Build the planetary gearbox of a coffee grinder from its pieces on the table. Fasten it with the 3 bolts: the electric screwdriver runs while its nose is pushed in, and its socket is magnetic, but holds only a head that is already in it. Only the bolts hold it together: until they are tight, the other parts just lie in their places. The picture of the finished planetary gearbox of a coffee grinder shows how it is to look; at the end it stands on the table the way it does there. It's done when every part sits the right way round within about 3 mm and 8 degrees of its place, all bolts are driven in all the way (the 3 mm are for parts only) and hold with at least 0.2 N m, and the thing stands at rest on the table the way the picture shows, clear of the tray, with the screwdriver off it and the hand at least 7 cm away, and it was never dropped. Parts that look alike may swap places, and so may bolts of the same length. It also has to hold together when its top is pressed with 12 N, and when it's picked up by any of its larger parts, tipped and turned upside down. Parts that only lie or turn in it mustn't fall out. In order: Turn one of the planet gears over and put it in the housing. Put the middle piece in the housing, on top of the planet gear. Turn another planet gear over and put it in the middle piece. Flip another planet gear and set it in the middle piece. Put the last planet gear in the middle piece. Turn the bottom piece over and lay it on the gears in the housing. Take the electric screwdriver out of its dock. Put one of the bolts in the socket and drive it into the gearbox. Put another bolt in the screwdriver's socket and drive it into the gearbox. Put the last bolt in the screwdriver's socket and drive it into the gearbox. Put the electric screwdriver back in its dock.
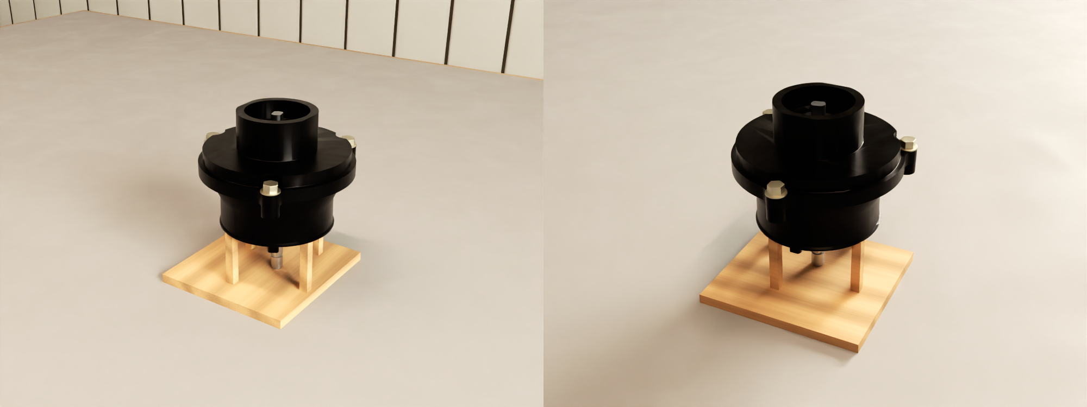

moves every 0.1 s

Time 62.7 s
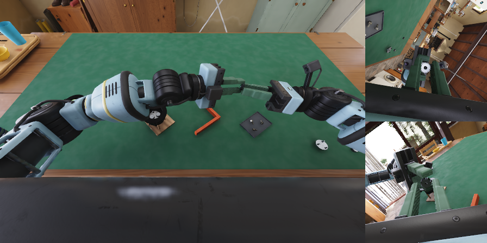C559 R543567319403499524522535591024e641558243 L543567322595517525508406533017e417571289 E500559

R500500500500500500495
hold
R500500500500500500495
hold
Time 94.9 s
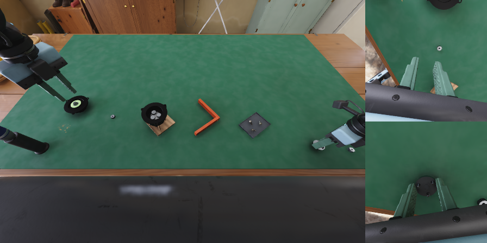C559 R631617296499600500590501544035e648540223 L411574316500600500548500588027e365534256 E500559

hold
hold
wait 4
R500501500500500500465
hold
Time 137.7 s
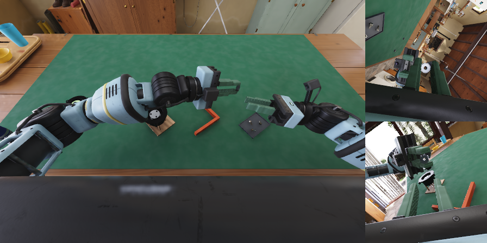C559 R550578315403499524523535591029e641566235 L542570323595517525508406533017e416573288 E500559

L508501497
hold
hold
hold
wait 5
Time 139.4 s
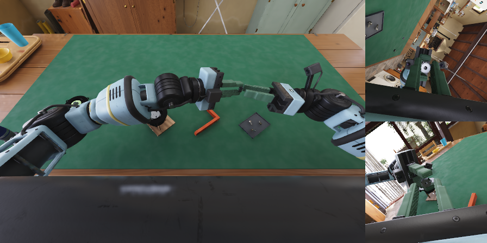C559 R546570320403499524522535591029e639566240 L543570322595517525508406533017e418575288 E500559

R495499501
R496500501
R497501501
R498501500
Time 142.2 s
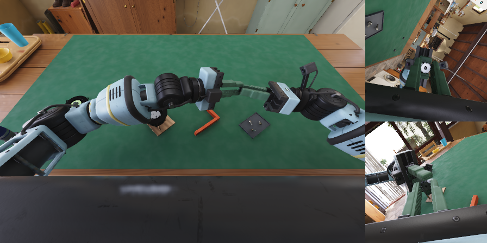C559 R543570321403499524523535591017e638567242 L543570322595517525508406533017e418575288 E500559

hold
R500500500500500500495
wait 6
L500500500500500500514
L500500500500500500510
hold
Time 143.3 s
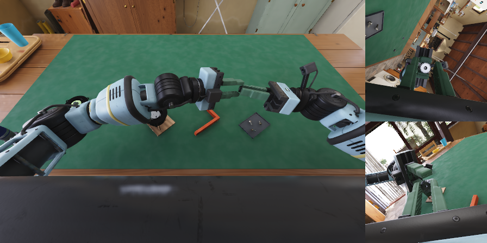C559 R543570321403499524523535591017e638567242 L543570322595517525508406533027e418575288 E500559

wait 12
R502500500 L498499499
R505500499 L495498498
R503502498499500497500 L489498497
R499504497498500494500 L482497496499500501500e482495498
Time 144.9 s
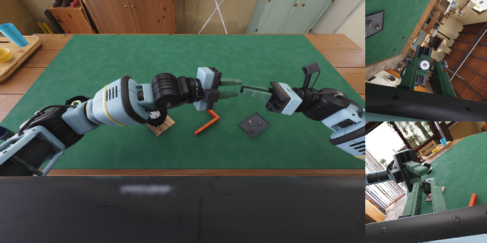C559 R545570320403501524523535591017e639566241 L541569322595517525508406533027e415575287 E500559

R490506498498500489500 L474497497498500503500
R481509499497499484500 L467499498497500505500e469482496
R472511501496499481500 L463499498495499507500
R467512503496500480500 L462501498493499510500e468474495
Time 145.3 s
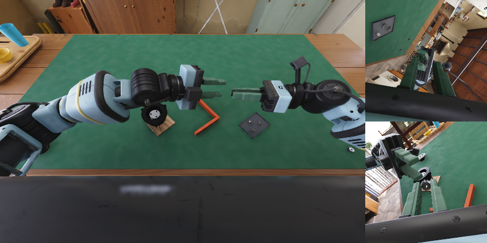C559 R537574320405523522529533590017e639560248 L527569320594525525514409538027e403568285 E500559

R464512503496500479500 L461502499493499512500
R464512503496500478500 L458503499492498513500e469471492
R463513504496499477500 L455505499491498514500
R461512505495500476500 L453504500491498514500
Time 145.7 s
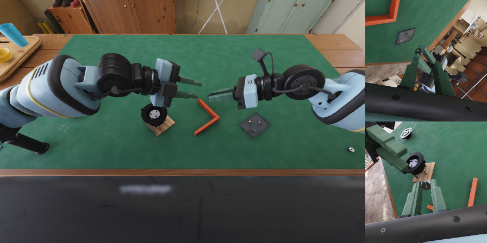C559 R520579320418553519538527589017e630554267 L508570319586545523530418549027e389556281 E500559

R461512505495500475500 L452504499492498514500
R461512504495500475500 L452504498492497515500e476477485
R461512503495499476500 L452503498491496515500
R462511502495499476500 L452502499491496515500
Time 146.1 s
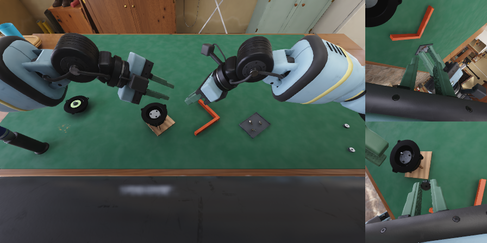C559 R503585322443581513545518588017e606547290 L487571318573565520543434561027e378547274 E500559

R462510502495499476500e431476535 L451502500492496515500
R461510501495498476500 L450502500493496515500
R463510500494498477500 L449502500493496516500
R467509500495499478500 L449502500493495516500e489484486
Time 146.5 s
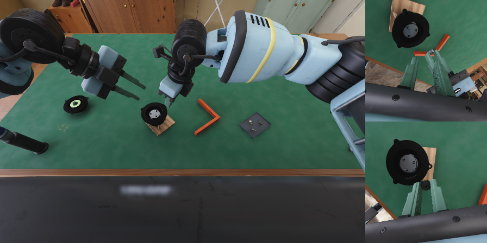C559 R486589322476597504547508588017e574538301 L465572317555582515552452571027e372540267 E500559

R473508500496499481500 L450503499493495515500
R480505500497499486500 L451504499493495515500
R486504500498499491500 L451504500493495516500
R490501501499499496500 L451502501494495516500
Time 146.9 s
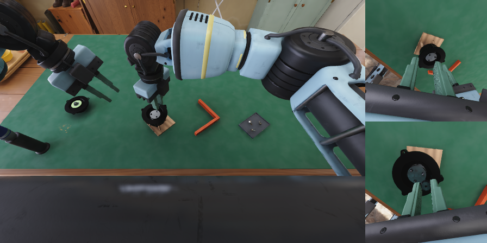C559 R477593322499600499547501588017e552535301 L443574317535593509554473579027e368537261 E500559

R493501501 L450502500495494516500
R496500500 L450501499496494516500
R498500500500500500500 L453500499496495515500
R499500500 L459500499496495514500
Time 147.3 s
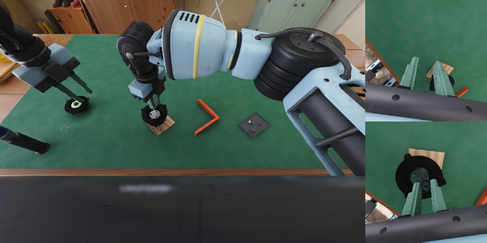C559 R474593322500600499546501589017e548535301 L421575316512599503552491585027e365535257 E500559

L468501500497496511500e498494496
L479501501498498507500
L489500501499499504500
L496501500
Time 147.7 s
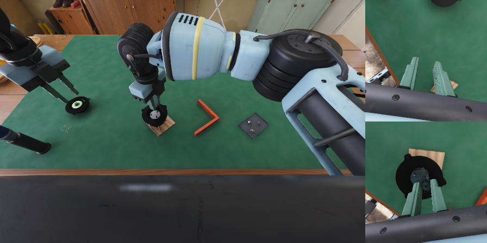C559 R474594322500600499546501589017e548536301 L411576316501600500549500587027e364535256 E500559

hold
hold
R500500500
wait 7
R500501500
R500502500500501500500
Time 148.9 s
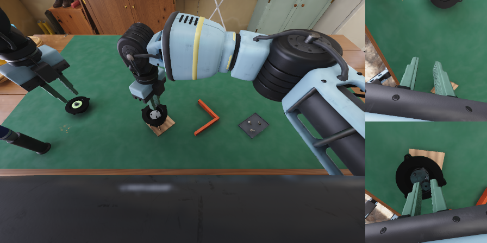C559 R474594322500600499546501589017e548536301 L411576316500600500549500587027e365535256 E500559

R500504500
R500505500500501500500
R501505500500502500500
R501505500
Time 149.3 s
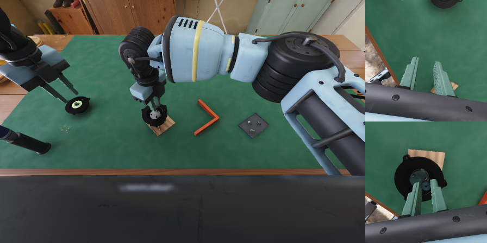C559 R474596322500600499548501587017e548537301 L411576316500600500549500587027e365535256 E500559

R500505500500501500500
R500505500
R500505500
R500505500
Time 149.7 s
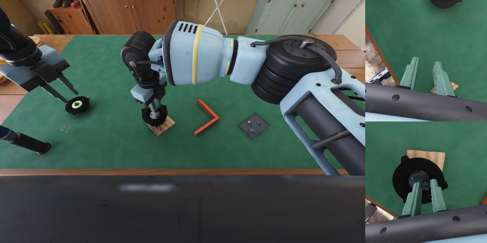C559 R474598323500600499549501587017e548538301 L411576316500600500549500587027e365535256 E500559

R500505500
R500505500
R500505500
R500504500
